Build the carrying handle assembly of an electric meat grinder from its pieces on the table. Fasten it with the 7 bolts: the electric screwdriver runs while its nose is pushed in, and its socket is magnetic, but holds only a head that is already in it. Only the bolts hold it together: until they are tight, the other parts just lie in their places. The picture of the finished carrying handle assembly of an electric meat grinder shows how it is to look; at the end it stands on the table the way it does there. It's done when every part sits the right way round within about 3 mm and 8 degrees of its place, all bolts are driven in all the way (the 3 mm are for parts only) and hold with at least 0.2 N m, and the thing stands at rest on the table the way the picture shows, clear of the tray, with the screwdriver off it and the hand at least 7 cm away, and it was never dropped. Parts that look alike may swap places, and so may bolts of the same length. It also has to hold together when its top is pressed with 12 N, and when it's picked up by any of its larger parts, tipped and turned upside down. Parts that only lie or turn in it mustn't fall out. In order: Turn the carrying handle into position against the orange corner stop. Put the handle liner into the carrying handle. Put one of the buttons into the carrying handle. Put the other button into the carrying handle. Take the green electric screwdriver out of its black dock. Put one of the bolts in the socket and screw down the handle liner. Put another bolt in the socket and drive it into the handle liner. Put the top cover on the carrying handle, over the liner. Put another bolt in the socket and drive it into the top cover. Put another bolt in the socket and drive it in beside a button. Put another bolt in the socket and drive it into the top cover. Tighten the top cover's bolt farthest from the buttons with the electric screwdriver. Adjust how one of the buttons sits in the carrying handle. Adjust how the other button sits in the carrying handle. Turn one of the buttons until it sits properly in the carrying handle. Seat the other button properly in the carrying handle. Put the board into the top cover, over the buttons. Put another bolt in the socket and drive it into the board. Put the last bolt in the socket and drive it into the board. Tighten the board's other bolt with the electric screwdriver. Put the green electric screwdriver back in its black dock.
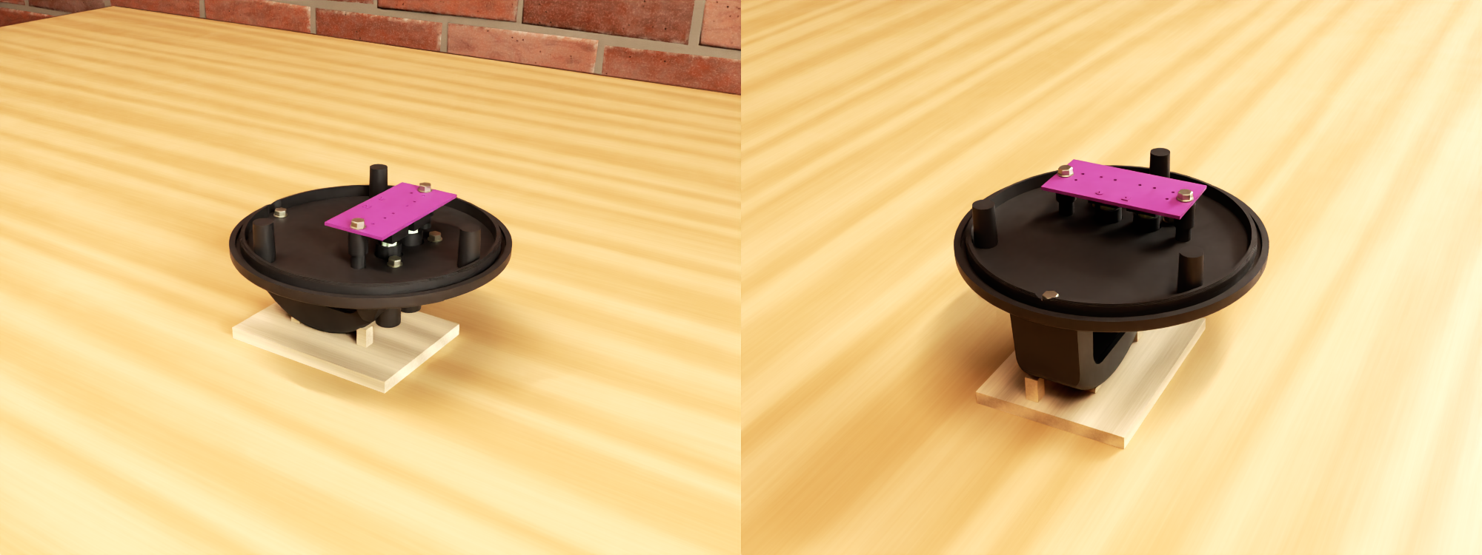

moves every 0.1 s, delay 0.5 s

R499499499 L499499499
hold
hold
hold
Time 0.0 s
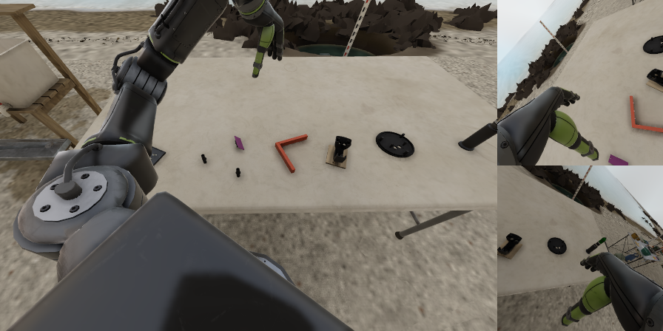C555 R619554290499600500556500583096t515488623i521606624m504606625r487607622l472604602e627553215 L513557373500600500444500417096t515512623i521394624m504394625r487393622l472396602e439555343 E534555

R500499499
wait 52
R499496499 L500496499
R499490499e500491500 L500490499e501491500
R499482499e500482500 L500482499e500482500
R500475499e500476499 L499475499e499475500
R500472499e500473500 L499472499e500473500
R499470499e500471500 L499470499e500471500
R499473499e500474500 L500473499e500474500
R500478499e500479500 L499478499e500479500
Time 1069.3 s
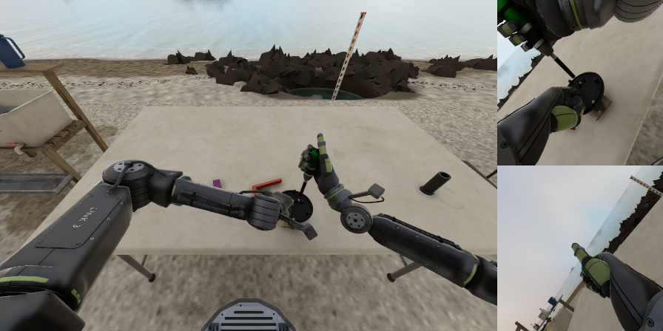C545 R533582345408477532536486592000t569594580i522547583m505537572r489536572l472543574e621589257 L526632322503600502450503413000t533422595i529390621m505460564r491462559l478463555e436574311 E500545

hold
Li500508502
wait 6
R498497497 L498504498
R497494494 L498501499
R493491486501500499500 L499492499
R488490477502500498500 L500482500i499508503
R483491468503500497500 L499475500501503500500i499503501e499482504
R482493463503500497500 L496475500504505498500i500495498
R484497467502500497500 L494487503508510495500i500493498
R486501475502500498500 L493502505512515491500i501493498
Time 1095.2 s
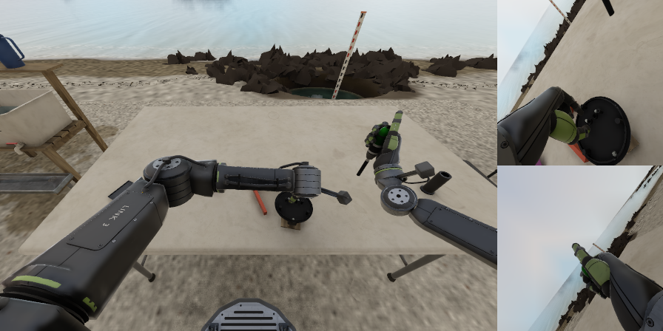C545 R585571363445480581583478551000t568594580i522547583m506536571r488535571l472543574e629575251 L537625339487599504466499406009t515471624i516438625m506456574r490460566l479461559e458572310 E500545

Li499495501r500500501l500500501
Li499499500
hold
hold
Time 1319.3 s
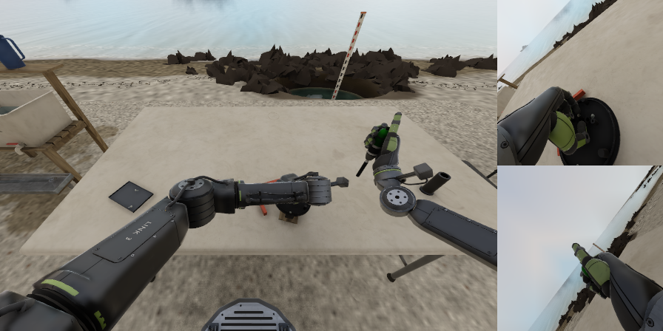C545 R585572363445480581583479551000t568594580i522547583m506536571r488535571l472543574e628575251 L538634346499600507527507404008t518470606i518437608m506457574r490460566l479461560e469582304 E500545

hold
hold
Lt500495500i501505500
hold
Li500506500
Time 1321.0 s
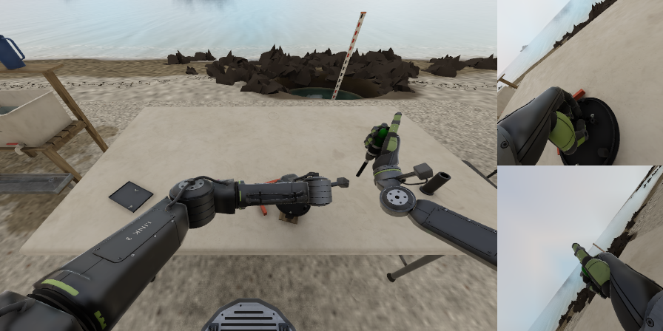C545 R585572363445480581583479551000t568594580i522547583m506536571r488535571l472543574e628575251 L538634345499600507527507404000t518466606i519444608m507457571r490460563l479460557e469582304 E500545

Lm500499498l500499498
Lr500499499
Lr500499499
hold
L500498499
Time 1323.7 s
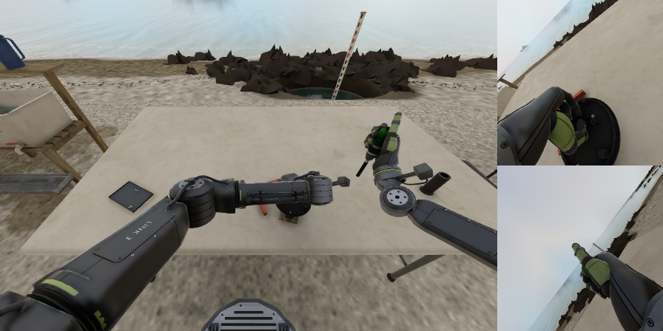C545 R585572363445480581583479551000t568594580i522547583m506536571r488535571l472543574e628575251 L538633345499600507526507404001t518466606i519444608m506456565r490458558l478459552e469581304 E500545

L499498500500503500500
L499498500500503500500
L499498500500503500500
L499498499500502500500
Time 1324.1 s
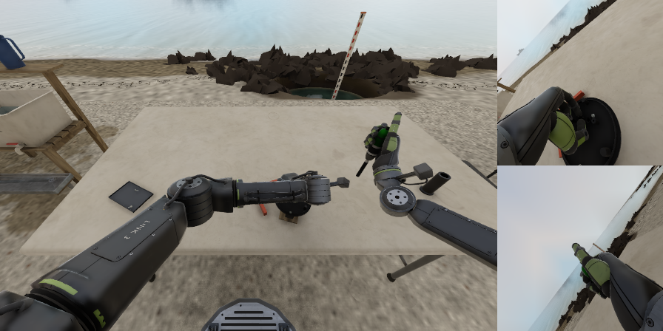C545 R585572363445480581583479551000t568594580i522547583m506536571r488535571l472543574e628575251 L538633346499600507521507402001t518466606i519444608m506456565r490458558l478459552e467581305 E500545

hold
hold
L499499499
hold
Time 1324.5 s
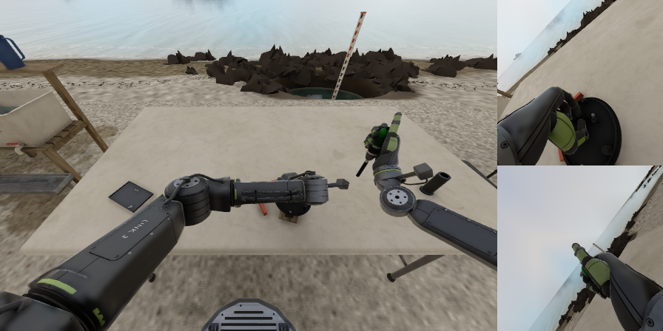C545 R585572363445480581583479551000t568594580i522547583m506536571r488535571l472543574e628575251 L538633346499600507516507402001t519466606i519444608m506456565r490458558l478459552e466581305 E500545

hold
Lt499497498
hold
hold
hold
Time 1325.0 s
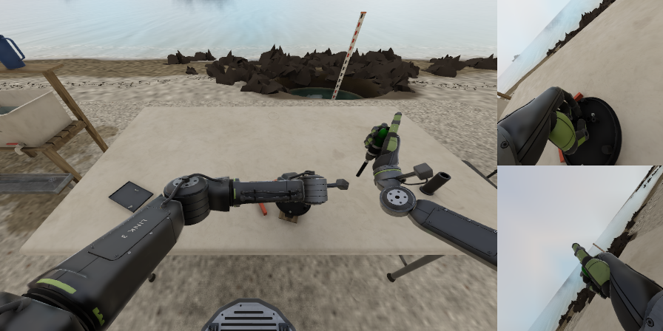C545 R585572363445480581583479551000t568594580i522547583m506536571r488535571l472543574e628575251 L538633346499600507516507401001t519466606i519444608m506456565r490458558l478459552e466581305 E500545

hold
hold
hold
hold
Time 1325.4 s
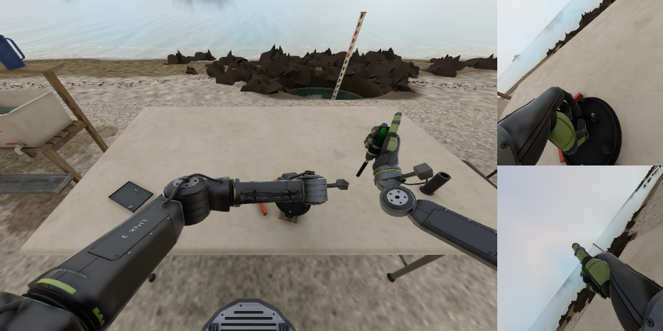C545 R585572363445480581583479551000t568594580i522547583m506536571r488535571l472543574e629575251 L538633346499600507516507401001t518466606i519444608m506456565r490458558l478459552e466581305 E500545

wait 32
L499498499500501499500
L499498500500502499500
L499499500500503500500
L499499500500503500500
L499498499500503500500
hold
L499498499501502500500
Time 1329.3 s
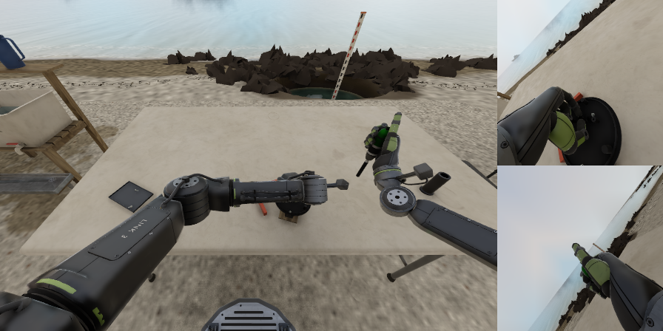C545 R585572363445480581583479551000t568594580i522547583m506536571r488535571l472543574e628575251 L538633346499600507515507401001t518466606i519444608m506456565r490458558l478459552e465581306 E500545

L499498500501503500500
L499498500500503500500
L499499500500503500500
L499499499500503500500
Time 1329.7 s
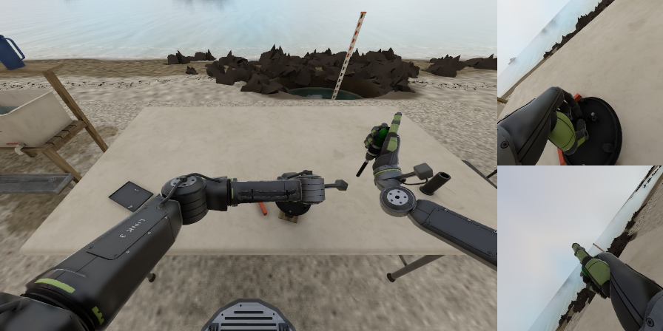C545 R585572363445480581583479551000t568594580i522547583m506536571r488535571l472543574e628575251 L538633346499600507511507401001t518466606i519444608m506456565r490458558l478459552e464581306 E500545

hold
hold
hold
hold
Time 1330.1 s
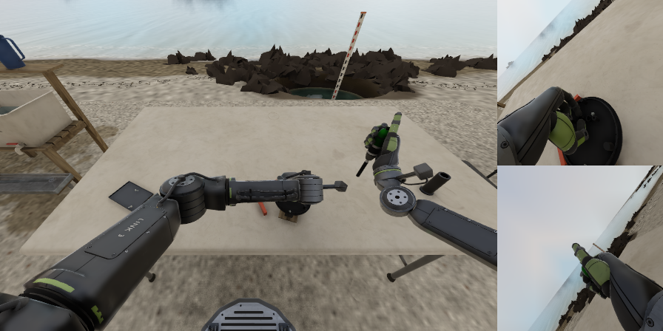C545 R585572363445480581583479551000t568594580i522547583m506536571r488535571l472543574e628575251 L538633347499600507507507400001t518466606i519444608m506456565r490458558l478459552e463581306 E500545

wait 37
Li500504498
hold
hold
hold
hold
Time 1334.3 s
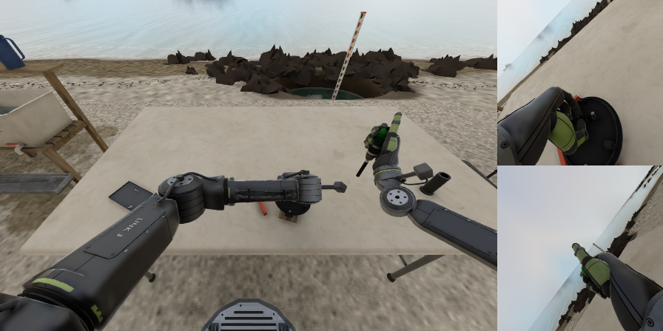C545 R585572363445480581583479551000t568594580i522547583m506536571r488535571l472543574e629575251 L538633347499600507505507400001t518466606i519444608m506456565r490458558l478459552e463581306 E500545

L499498499500501499500
L499498499500502499500
L499499500500503500500
L499499500500503500500
L499498499500503500500
L499498499500503500500
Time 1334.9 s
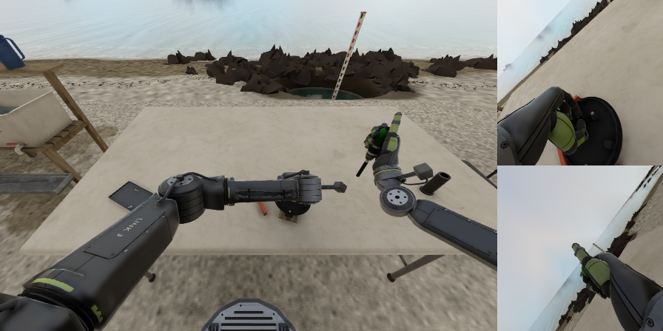C545 R585572363445480581583479551000t568594580i522547583m506536571r488535571l472543574e629575251 L538633347500600507504507400001t518466606i519444608m506456565r490458558l478459552e462581306 E500545

L499498499500503500500e500496502
hold
L499498500500502500500
L499499500500503500500
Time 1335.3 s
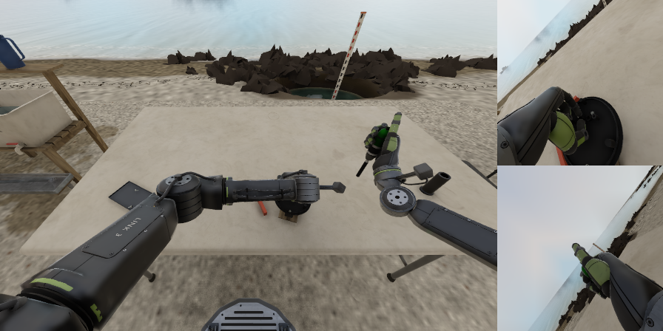C545 R585572363445480581583479551000t568594580i522547583m506536571r488535571l472543574e629575251 L538633347500600507501507400001t518466606i518444608m506456565r490458558l478459552e461581307 E500545

hold
hold
L499498499
hold
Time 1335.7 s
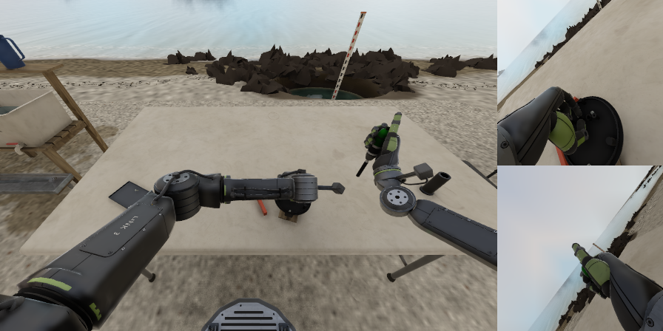C545 R585572363445480581583479551000t568594580i522547583m506536571r488535571l472543574e629575251 L538633347500600507497507400001t518466606i518444608m506456565r490458558l478459552e460580307 E500545

hold
hold
hold
hold
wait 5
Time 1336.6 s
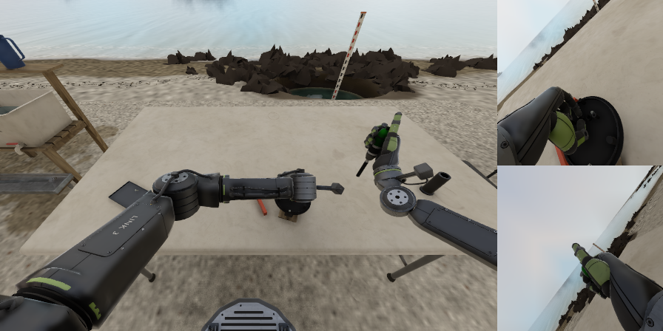C545 R585572363445480581583479551000t568594580i522547583m506536571r488535571l472543574e629575251 L538633347500600507495507400001t518466606i518444608m506456565r490458558l478459552e460580308 E500545

L499498499501501500500
L499498499501503500500
L499499500500503499500
L499499500500503499500
L500499499500503500500
L500498499500503500500
L500498499500503500500
L499498499500503500500
L499498500500502500500
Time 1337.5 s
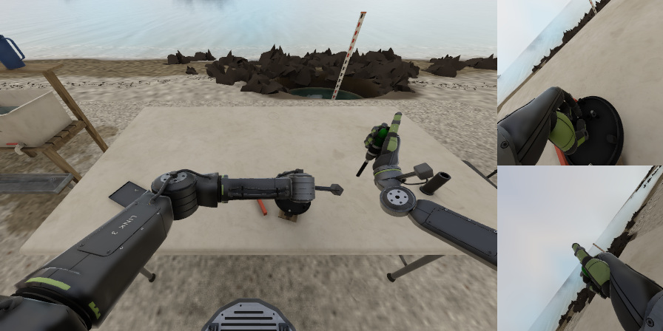C545 R585572363445480581583479551000t568594580i522547583m506536571r488535571l472543574e629575251 L538633347501600507491507401001t518466606i518444608m506456565r490458558l478459552e458580308 E500545

L499498500500502500500
hold
hold
hold
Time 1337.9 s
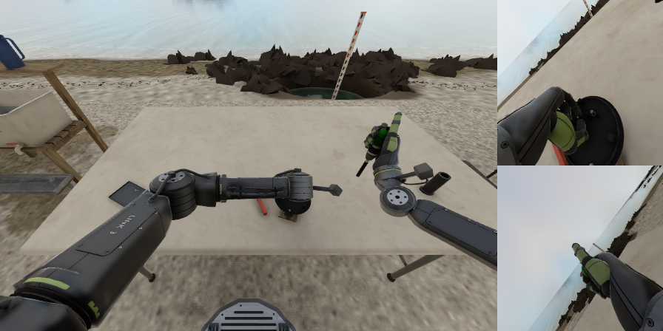C545 R585572363445480581583479551000t568594580i522547583m506536571r488535571l472543574e629575251 L539633347501600507487507401001t518466606i518444608m506456565r490458558l478459552e458579308 E500545

hold
hold
hold
hold
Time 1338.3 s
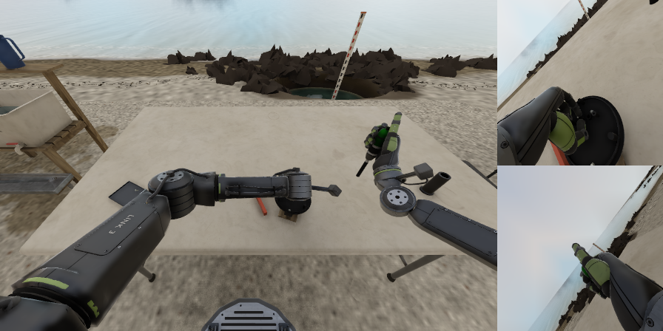C545 R585572363445480581583479551000t568594580i522547583m506536571r488535571l472543574e629575251 L539633348501600507484507401001t518466606i518444608m506456565r490458558l478459552e457579308 E500545

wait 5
Lt500498499
hold
hold
Lt500497499i501505498
hold
hold
Lt500496498i501505497
hold
hold
hold
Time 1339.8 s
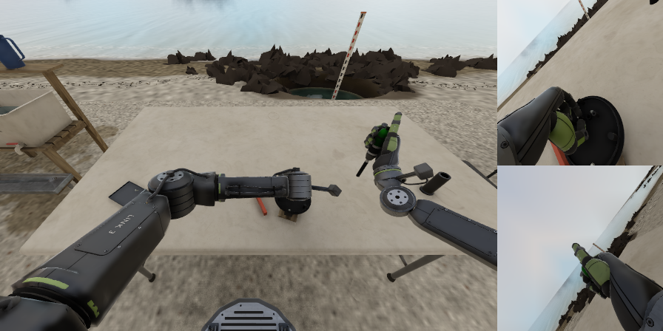C545 R585572363445480581583479551000t568594580i522547583m506536571r488535571l472543574e629575251 L539633348501600507484507401001t518466606i519444608m506456565r490458558l478459552e457579308 E500545

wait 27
L499499498
L499499497
L499499497
L499499497
hold
hold
hold
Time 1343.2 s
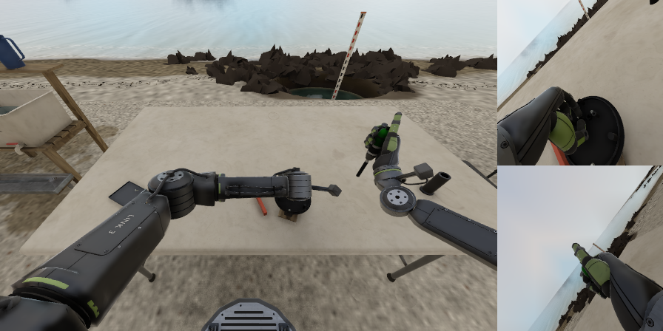C545 R585572363445480581583479551000t568594580i522547583m506536571r488535571l472543574e629575251 L539633347501600507484507401001t518466606i519444608m506456565r490458558l478459552e457579308 E500545

hold
hold
hold
hold
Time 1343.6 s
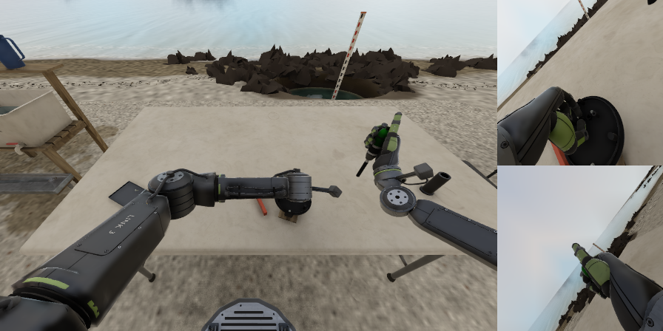C545 R585572363445480581583479551000t568594580i522547583m506536571r488535571l472543574e629575251 L539633347501600507484507401001t518466606i519444608m506456565r490458558l478459552e457579308 E500545

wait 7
L499498499
hold
L499498500
hold
L498498500
L498498500
L498499501
hold
hold
L499498499
hold
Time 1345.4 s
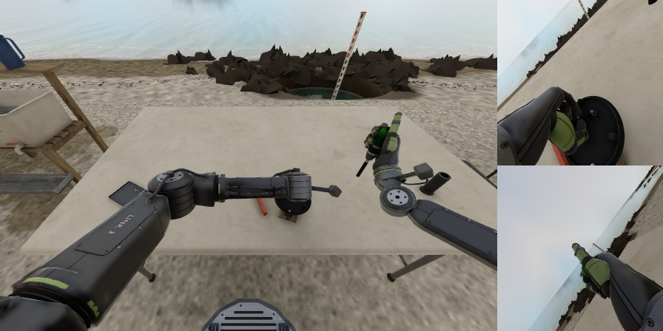C545 R585572363445480581583479551000t568594580i522547583m506536571r488535571l472543574e629575251 L538633347501600507484507401001t518466606i519444608m506456565r490458558l478459552e457579308 E500545

hold
hold
hold
hold
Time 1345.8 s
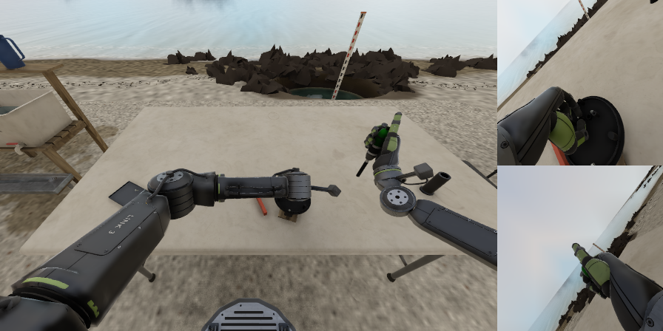C545 R585572363445480581583479551000t568594580i522547583m506536571r488535571l472543574e629575251 L538633347501600507484507401001t518466606i519444608m506456565r490458558l478459552e457579308 E500545

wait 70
Lt500497499
hold
hold
hold
Lt500496498i501505497
hold
L500499498
L500498497
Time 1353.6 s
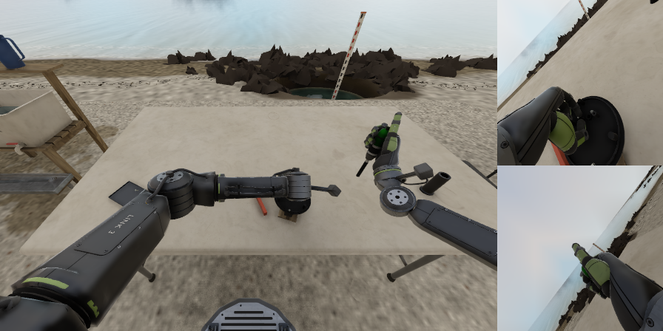C545 R585572363445480581583479551000t568594580i522547583m506536571r488535571l472543574e629575251 L538633348501600507484507401001t518466607i519445608m506456565r490458558l478459552e457579308 E500545

hold
L499498497
hold
L499499498
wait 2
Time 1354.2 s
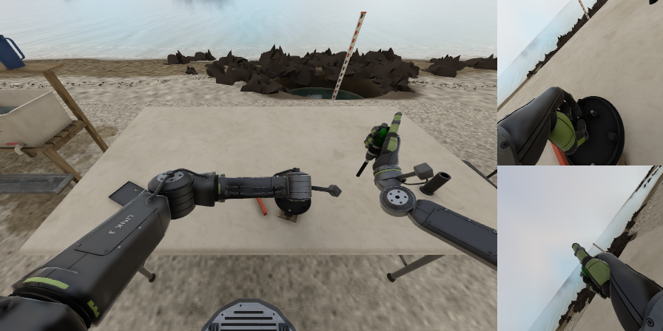C545 R585572363445480581583479551000t568594580i522547583m506536571r488535571l472543574e629575251 L539633347501600507484507401001t518466607i519445608m506456565r490458558l478459552e457579308 E500545

hold
hold
hold
hold
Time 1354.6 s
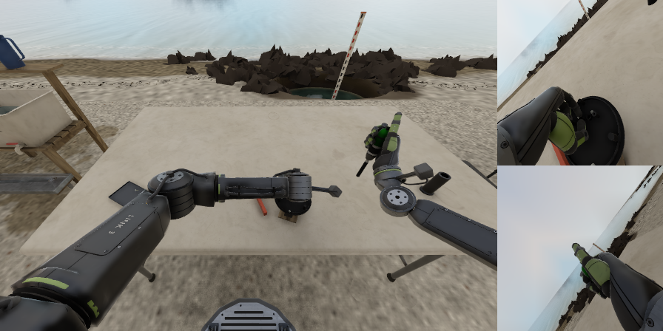C545 R585572363445480581583479551000t568594580i522547583m506536571r488535571l472543574e629575251 L539633347501600507484507401001t518466607i519445608m506456565r490458558l478459552e457580308 E500545

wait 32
Li501504498
hold
hold
hold
hold
hold
L499498500
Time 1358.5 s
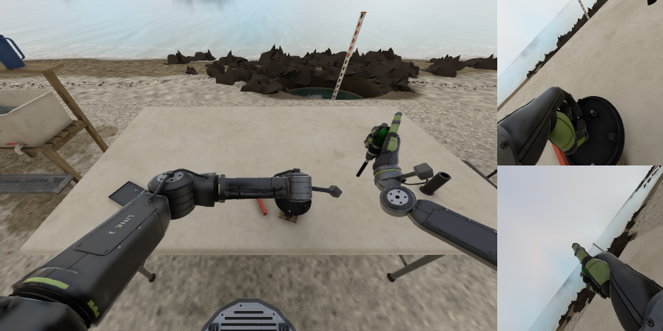C545 R585572363445480581583479551000t568594580i522547583m506536571r488535571l472543574e629575251 L539633347501600507484507401001t518466607i519445608m506456565r490458558l478459552e457580308 E500545

hold
L498499501
L498499501
hold
L499498500
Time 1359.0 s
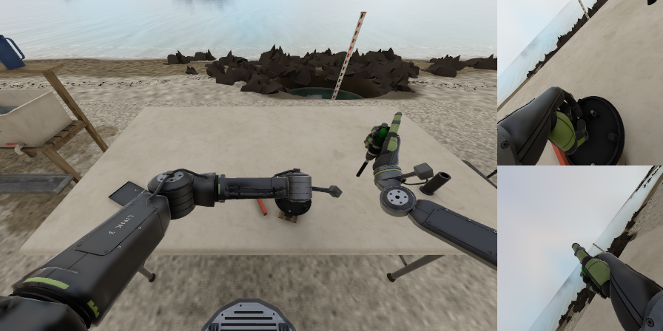C545 R585572363445480581583479551000t568594580i522547583m506536571r488535571l472543574e629575251 L539633347501600507484507401001t518466607i519445608m506456565r490458558l478459552e457580308 E500545

hold
hold
hold
hold
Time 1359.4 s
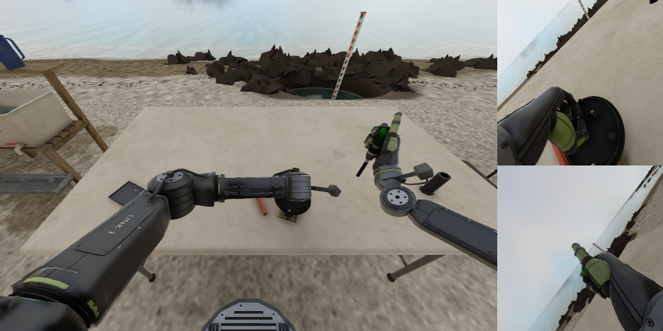C545 R585572363445480581583479551000t568594580i522547583m506536571r488535571l472543574e629575251 L538633348501600507484507401001t518466607i519445608m506456565r490458558l478459552e457580308 E500545

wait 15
Lt501495498
hold
hold
hold
hold
hold
hold
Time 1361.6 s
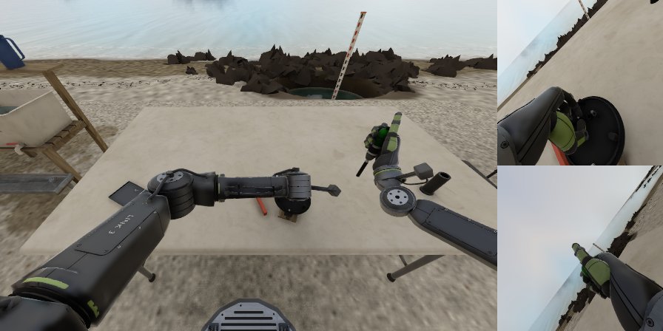C545 R585572363445480581583479551000t568594580i522547583m506536571r488535571l472543574e629575251 L538633348501600507484507401001t518466607i519445608m506456565r490458558l478459552e457580308 E500545

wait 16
Lt501495497
hold
hold
hold
hold
L499498499500499500500i500504498
L499499499500498500500
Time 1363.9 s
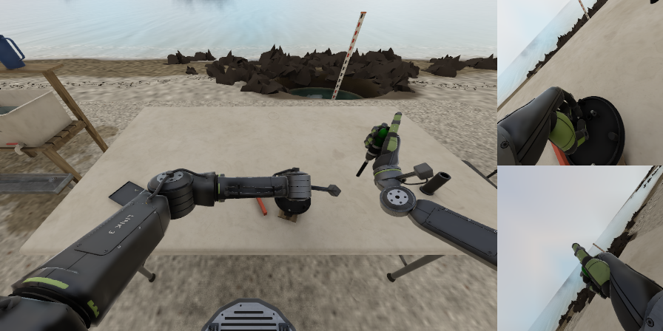C545 R585572363445480581583479551000t568594580i522547583m506536571r488535571l472543574e629575251 L538633348501600507484507401001t518466607i519445609m506456565r490458558l478459552e457580308 E500545

L499499499500497500500
L499498499500497499500
L500498499500497499500
L499499499500497500500
L499499498
L499499498501498500500
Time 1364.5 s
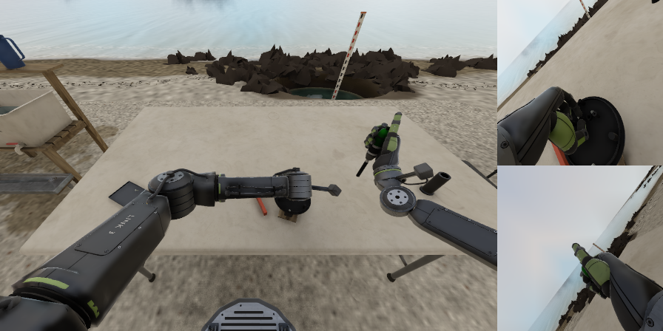C545 R585572363445480581583479551000t568594580i522547583m506536571r488535571l472543574e629575251 L538633348501600507486507401001t518466607i519445609m506456565r490458558l478459552e458580308 E500545

L500498498501497500500
L499498498500497500500t500496498
hold
L499499499
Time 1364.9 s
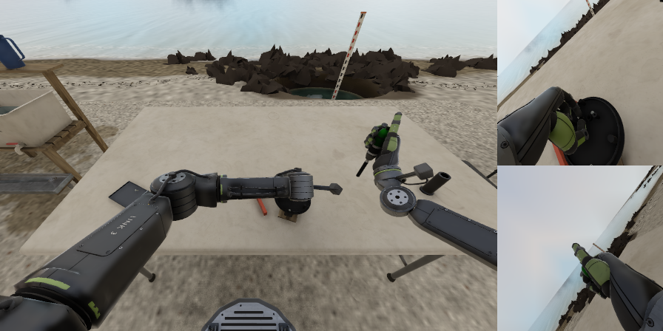C545 R585572363445480581583479551000t568594580i522547583m506536571r488535571l472543574e629575251 L538633348501600507491507401001t518466607i519445609m506456565r490458558l478459552e459580308 E500545

hold
hold
hold
hold
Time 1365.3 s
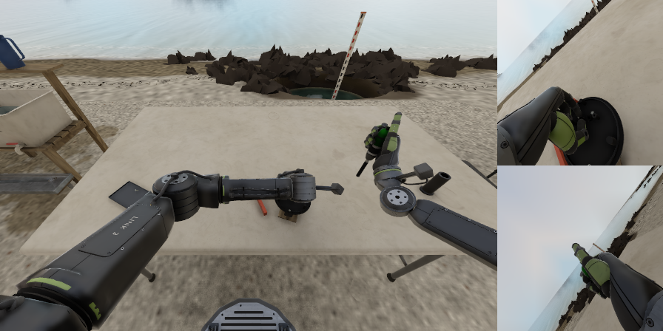C545 R585572363445480581583479551000t568594580i522547583m506536571r488535571l472543574e629575251 L538633347501600507494507400001t518466607i518444609m506456565r490458558l478459552e460580307 E500545

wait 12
Li501505497
hold
L499498498
L499498497
L500498497
hold
hold
L499499499
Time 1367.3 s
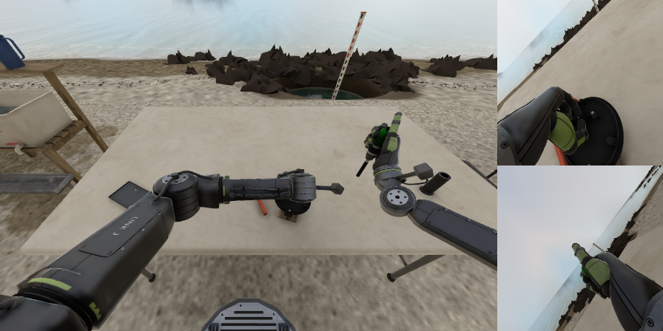C545 R585572363445480581583479551000t568594580i522547583m506536571r488535571l472543574e629575251 L538633347501600507494507400001t518466607i519444609m506456565r490458558l478459552e460580307 E500545

hold
hold
hold
hold
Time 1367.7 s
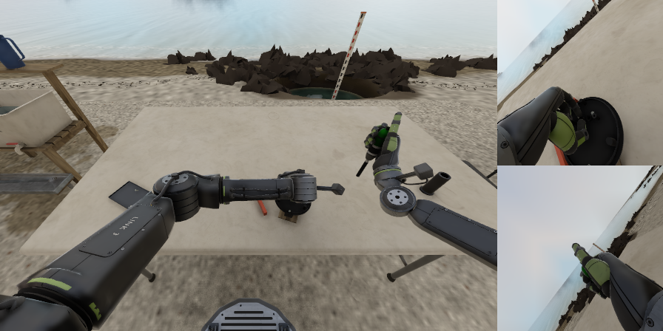C545 R585572363445480581583479551000t568594580i522547583m506536571r488535571l472543574e629575251 L539633347501600507494507400001t518466607i519445609m506456565r490458558l478459552e460580307 E500545

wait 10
Lt499496498
hold
hold
Lt500496498
hold
hold
hold
hold
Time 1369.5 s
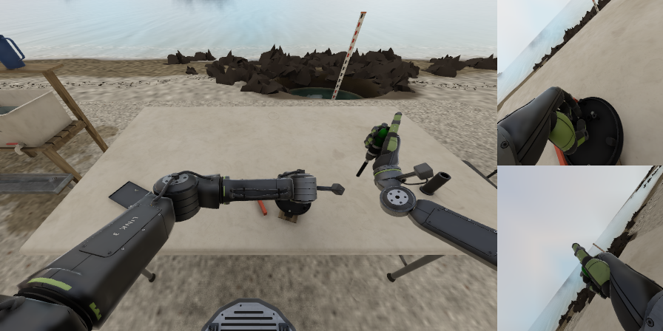C545 R585572363445480581583479551000t568594580i522547583m506536571r488535571l472543574e629575251 L539633347501600507494507400001t518466607i519445609m506456565r490458558l478459552e460580307 E500545

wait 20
L499498500
hold
L499498501
hold
L498498500
hold
hold
